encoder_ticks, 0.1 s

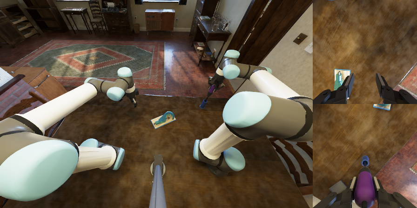R joints -15 2 101 102 90 35, 571 -417 260, -1 0 -100, 77 64 -1, 35. L joints 11 -13 120 107 90 -45, 408 215 221, 1 0 -100, 83 56 1, 50. Camera -85 5 857, 61 4 -79, 6 -100 0
1881,2067,3199,3213,3076,2449,35,2173,1902,3413,3269,3070,1540,50

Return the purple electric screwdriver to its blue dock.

1880,2079,3243,3270,3078,2449,1,2171,1901,3414,3269,3067,1538,50
